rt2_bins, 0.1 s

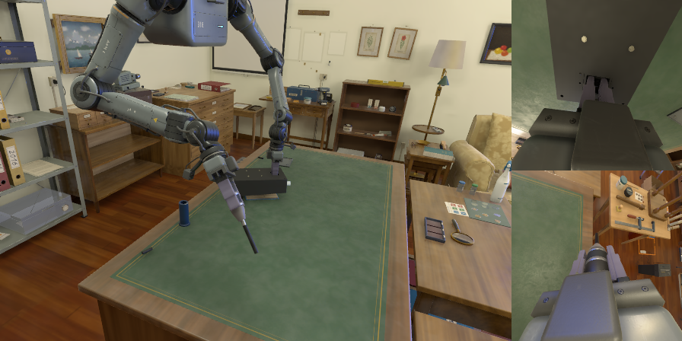R 391 -406 355, 64 -30 -71, 15 -86 49, 37. L 248 337 125, 0 0 -100, -52 85 0, 12. Base. Camera 687 -1035 750, -34 85 -40, 92 39 5

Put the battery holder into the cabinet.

0 128 128 128 128 128 128 181 128 128 131 128 128 128 223 128 128 128
